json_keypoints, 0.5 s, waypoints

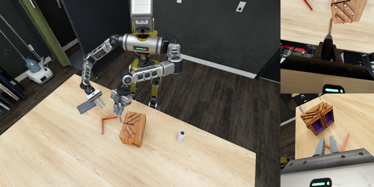R 502 -205 157, 44 77 -46, 86 -51 -3, 17. L 620 -9 335, 52 -19 -84, 34 94 0, 29. Base. Camera 969 240 1000, -60 -18 -78, -25 97 -3
{"right": {"points": [449.0, -297.8, 212.1, 486.1, -195.7, 157.9, 517.8, -214.4, 156.8]}, "left": {"points": [558.5, 13.2, 435.0, 628.6, 13.8, 334.6, 612.0, -32.5, 334.7]}, "base": [0.0, 0.0, 0.000]}

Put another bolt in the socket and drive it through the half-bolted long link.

{"right": {"points": [457.7, -378.0, 228.3, 474.6, -309.3, 129.7, 505.4, -329.3, 127.9]}, "left": {"points": [581.3, 32.2, 398.3, 650.3, 28.5, 298.2, 637.0, -8.7, 298.1]}}
